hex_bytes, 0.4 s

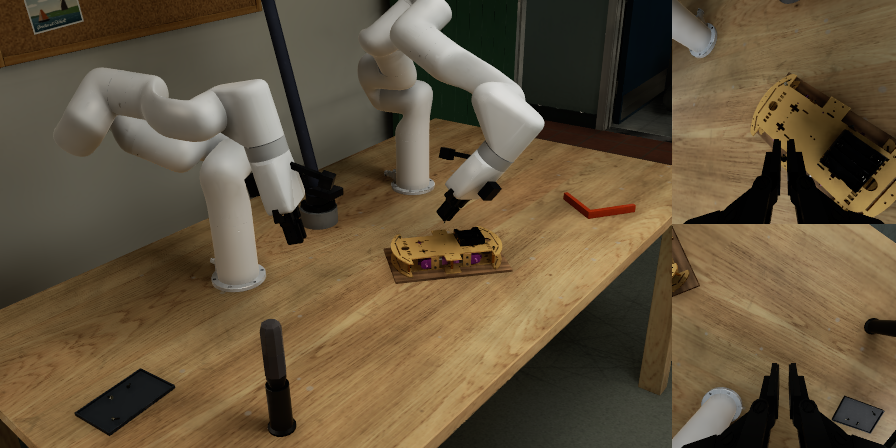R -112 579 1184, 22 97 -7, -24 -2 -97, 10. L 213 670 1432, -57 81 16, 66 33 67, 6. Camera 815, -3 44 90, 100 6 0

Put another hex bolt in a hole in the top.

45DB0F7FF86466E9AFE3389C9B77FF5697A1AA6FFF
